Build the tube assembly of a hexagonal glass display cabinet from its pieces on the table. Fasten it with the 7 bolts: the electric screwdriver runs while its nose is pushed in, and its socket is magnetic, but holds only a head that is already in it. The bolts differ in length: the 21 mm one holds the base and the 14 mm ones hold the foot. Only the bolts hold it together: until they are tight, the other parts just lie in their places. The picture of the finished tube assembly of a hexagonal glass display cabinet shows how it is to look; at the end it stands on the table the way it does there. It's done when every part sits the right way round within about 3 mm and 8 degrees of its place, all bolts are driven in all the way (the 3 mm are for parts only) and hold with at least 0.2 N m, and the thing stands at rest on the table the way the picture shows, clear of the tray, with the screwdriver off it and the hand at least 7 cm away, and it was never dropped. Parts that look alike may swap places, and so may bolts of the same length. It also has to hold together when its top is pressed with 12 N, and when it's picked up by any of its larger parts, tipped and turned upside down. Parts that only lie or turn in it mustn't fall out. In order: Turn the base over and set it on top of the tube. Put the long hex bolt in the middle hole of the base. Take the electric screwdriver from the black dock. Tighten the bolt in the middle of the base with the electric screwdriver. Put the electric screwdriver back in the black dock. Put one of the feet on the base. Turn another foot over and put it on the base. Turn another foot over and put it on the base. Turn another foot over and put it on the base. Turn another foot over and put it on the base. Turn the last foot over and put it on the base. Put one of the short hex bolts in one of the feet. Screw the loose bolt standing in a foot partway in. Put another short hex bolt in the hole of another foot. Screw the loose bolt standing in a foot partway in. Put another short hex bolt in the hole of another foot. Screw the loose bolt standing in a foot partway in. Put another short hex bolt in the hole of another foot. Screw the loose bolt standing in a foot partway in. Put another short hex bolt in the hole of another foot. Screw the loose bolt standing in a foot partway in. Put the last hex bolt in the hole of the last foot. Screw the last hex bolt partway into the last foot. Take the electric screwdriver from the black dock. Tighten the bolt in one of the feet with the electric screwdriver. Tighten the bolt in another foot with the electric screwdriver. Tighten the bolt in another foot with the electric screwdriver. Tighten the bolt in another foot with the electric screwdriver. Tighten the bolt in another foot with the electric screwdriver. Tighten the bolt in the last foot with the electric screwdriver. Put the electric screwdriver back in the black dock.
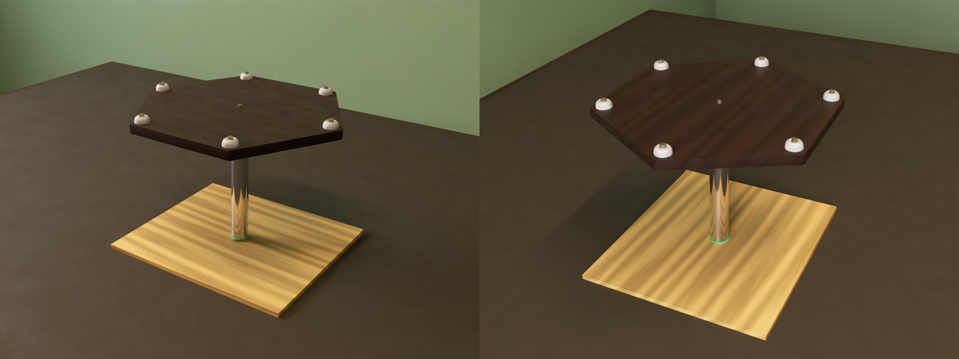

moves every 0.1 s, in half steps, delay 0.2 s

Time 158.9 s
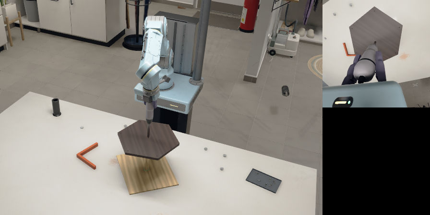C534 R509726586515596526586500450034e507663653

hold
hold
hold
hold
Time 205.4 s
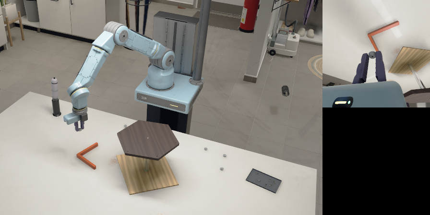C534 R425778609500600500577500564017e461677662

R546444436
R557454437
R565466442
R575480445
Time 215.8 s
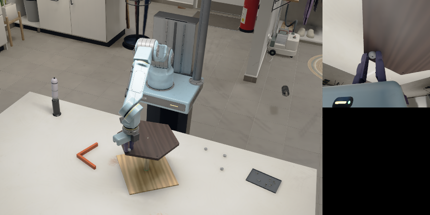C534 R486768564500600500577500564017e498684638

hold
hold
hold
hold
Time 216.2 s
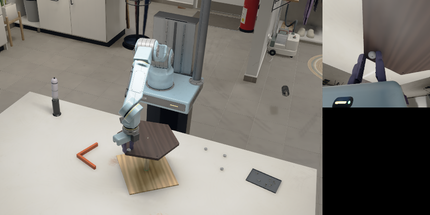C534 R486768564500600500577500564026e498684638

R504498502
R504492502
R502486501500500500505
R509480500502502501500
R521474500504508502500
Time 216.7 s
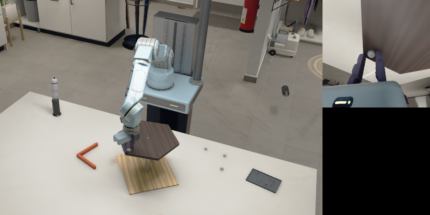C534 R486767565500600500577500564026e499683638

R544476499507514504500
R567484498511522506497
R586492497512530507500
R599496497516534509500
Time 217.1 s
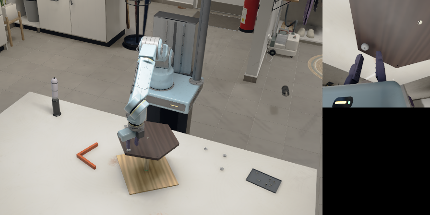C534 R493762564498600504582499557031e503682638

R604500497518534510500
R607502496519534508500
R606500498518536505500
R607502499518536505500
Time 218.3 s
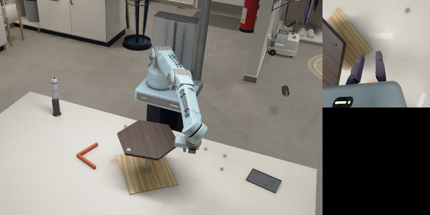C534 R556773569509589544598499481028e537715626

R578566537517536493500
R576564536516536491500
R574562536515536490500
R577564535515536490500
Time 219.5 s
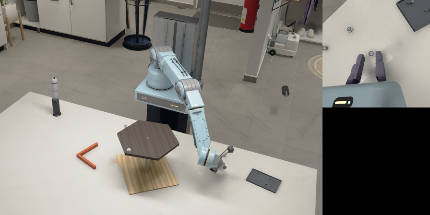C534 R599811589556568547564501423028e549728627

hold
hold
hold
hold
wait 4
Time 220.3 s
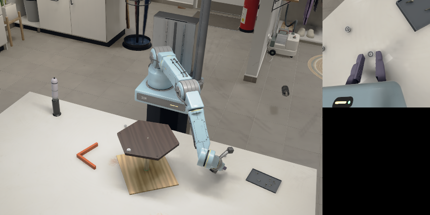C534 R599812589557568547564499423028e549729627

hold
R503506504
R502512508
R503518511
R501522510
R501518507
R498512504
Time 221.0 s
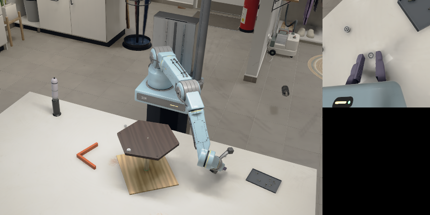C534 R599814590557568547564499423028e549729627

hold
R497502501
R499500502500500500488
hold
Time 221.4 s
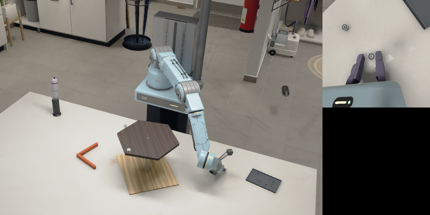C534 R599817591557568547564500423028e549731627

hold
R500500500500500500496
hold
hold
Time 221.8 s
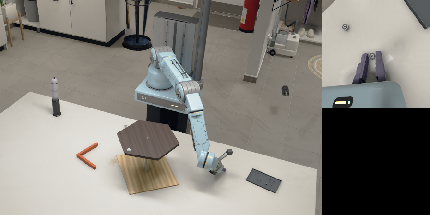C534 R599817591557568547564500423018e549731627

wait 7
R500498500497500505500
R500496500492500511500
R500494500483500523500
R500494500474500531500
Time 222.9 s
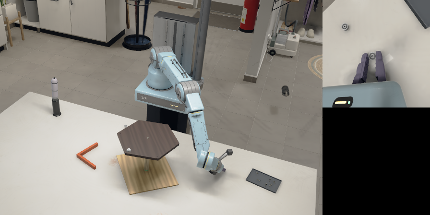C534 R599817591556569546564500423017e549730628

R500494500469500536500e568434539
R499496502467500539500
R499500502467500539500
R500502500467500539500
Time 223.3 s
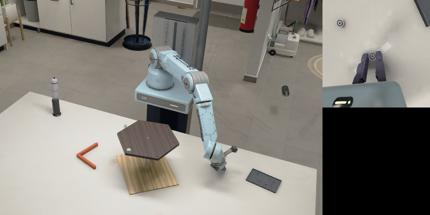C534 R599815591540586533564500423017e559718633

R500504500466500541500
R500502500466500541500
R498502499467500539500
R498502499465500540500
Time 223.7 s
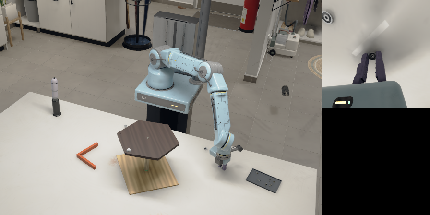C534 R599816591512599510564500423017e576710644

R502502501467500539500
R504502502469500536500
R505504503477500526500
R508504507487500516500
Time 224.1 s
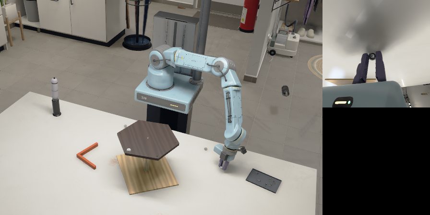C534 R598816591483598486564500423017e594714660

R509506509501500498500
R514508512514500483500
R514506512524500472500
R516508513530500466500
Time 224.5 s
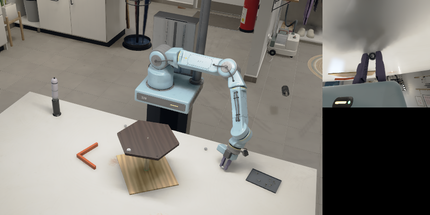C534 R600817593472593477564500423017e601719668

R514506512529500468500
R511504508522500476500
R506502506513500484500
R504502502504500493514
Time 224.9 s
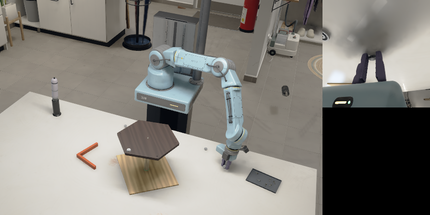C534 R603818595493600495563500423018e590712656

R502502501501500498506
hold
hold
hold
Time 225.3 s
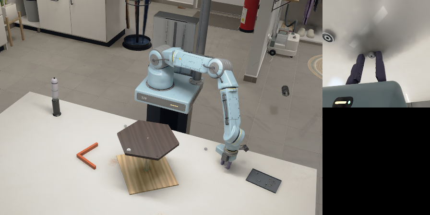C534 R604818596500600500564500423031e587711653

R501500498
hold
hold
hold
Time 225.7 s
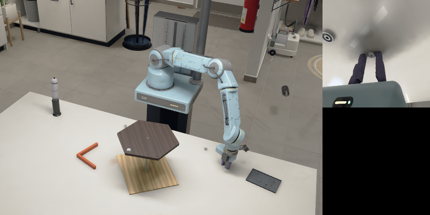C534 R604818595500600500564500423024e587711653

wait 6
R501500503500500500492
hold
hold
R500500500500500500496
hold
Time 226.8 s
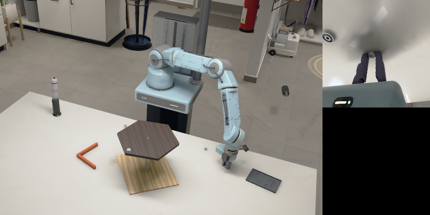C534 R604818596500600500564500423018e587711653

hold
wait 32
R500496500
R500488500
R496476498500498500500
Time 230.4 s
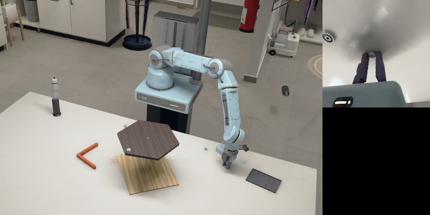C534 R604818596500600500564500423017e587711653

R489462492
R476450480500496500500
R464438469500492500500
R453434461500490500500
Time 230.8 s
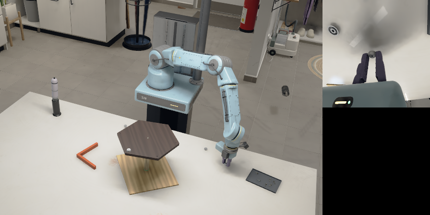C534 R602812594500600500564500424017e586707653

R444428452499488502500
R443430449502486501500
R444428447500486500500
R443430449500488500500
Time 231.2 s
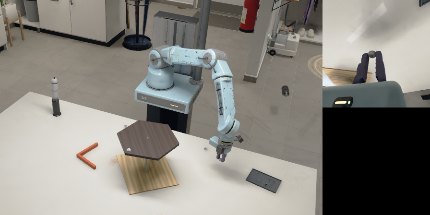C534 R592797586500600500571500429017e578698650

R443428451500488500500
R443430451500486500500
R444430452500486500500
R443430453500488500500
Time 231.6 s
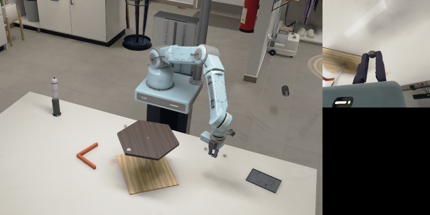C534 R579781575500600500577500437017e567692646

R441432454500488500500
R433442457500486500500
R426460464500486500500
R414476474500488500500
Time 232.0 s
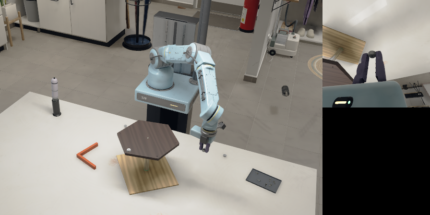C534 R566766565500600500583500445017e557689642

R405488483500488500500e454490489
R400496487499488502500
R397498488499488502500
R397500488500488500500
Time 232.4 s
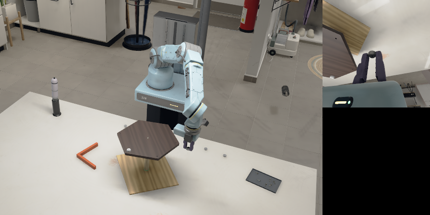C534 R547761560500600500588500453017e546687638

R399502489500488500500
R414506490500488500500
R432510491500490500500
R455512494
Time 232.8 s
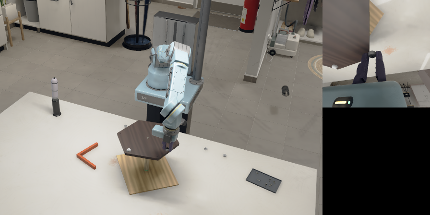C534 R525762558500600500592500461017e534686635

R477512497500498500500
R491508500
hold
R500502500
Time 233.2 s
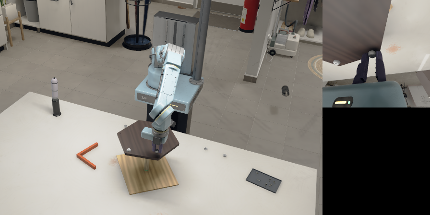C534 R517764557500600500594500465017e527688634

hold
hold
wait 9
R500506500
R500512500
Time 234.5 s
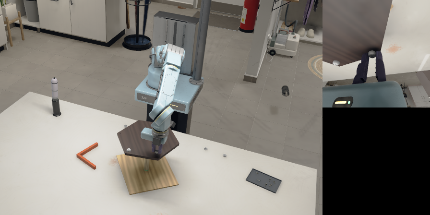C534 R517764557500600500594500465017e527689633

R500514500
R500512500
R500508500
hold
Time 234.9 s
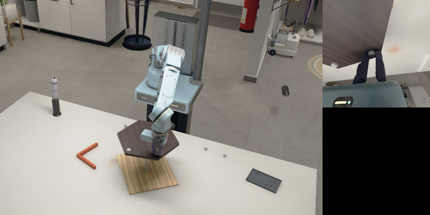C534 R516767557500600500594500465017e527689633

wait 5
R500502500
R500504500
R500504500
R500504500
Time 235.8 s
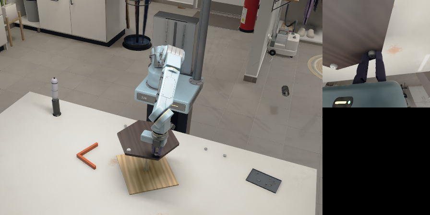C534 R516768557500600500594500465017e527690633

R500504500
R500504500
R500500500
hold
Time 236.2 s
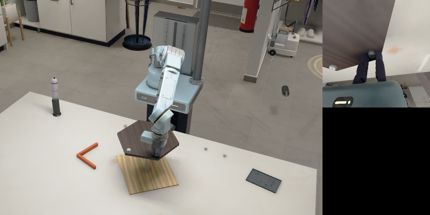C534 R516769556500600500594500465017e527690633

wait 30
R500500500500500500515
R500500500500500500509
hold
hold
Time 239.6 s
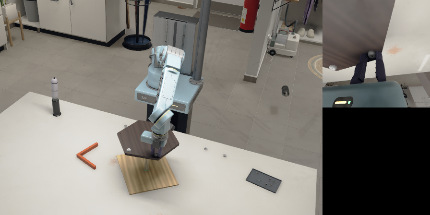C534 R516769556500600500594500465027e527690633

hold
R503500499
R505498498
R504492500
R502486501500500500505
